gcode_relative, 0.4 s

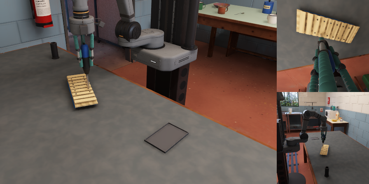R 495 4 165, 0 1 -100, 53 -85 -1, 34. Base. Camera 1081 915 612, -62 -61 -49, -71 71 1

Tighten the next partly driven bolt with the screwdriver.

G91 G1 X-0.7 Y0.6 Z1.9 A-0.3 B0.1 C3.8 S20.3
